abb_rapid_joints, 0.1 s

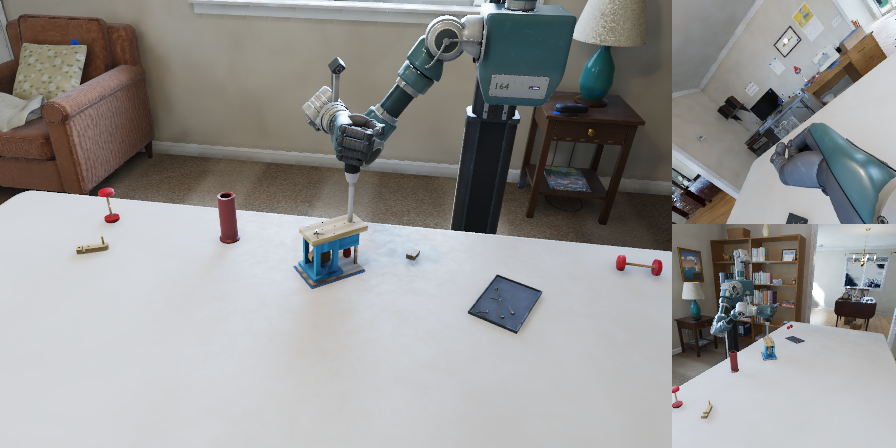R joints 5 33 26 112 88 -56 44, 528 -273 293, 36 93 -11, 93 -35 5, 0, tips 36 65 102, 20 41 65, 5 39 66, -9 33 65, -21 30 64. Torso joints 650. Base. Camera 1442 -235 662, -85 -12 -51, -15 99 1
MoveAbsJ [5.3,33.2,26.2,111.9,87.8,-56.5,44.4], vmax, fine, tool0;
g_MoveTo 0.0;
Set_thumb [35.6,65.1,102.1];
Set_index [20.5,41.3,65.0];
Set_middle [5.5,39.3,66.2];
Set_ring [-9.1,32.8,64.9];
Set_little [-21.3,29.7,63.8];
Set_torso [649.8];
Set_base [0.0,0.0,0.0];

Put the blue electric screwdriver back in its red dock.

MoveAbsJ [5.1,32.2,26.3,111.5,88.6,-56.1,43.4], vmax, fine, tool0;
Set_thumb [34.5,66.5,101.5];
Set_index [20.6,46.2,54.9];
Set_middle [4.5,44.1,54.0];
Set_ring [-9.9,39.7,47.9];
Set_little [-22.6,41.4,48.6];
Set_base [-0.1,0.0,0.0];
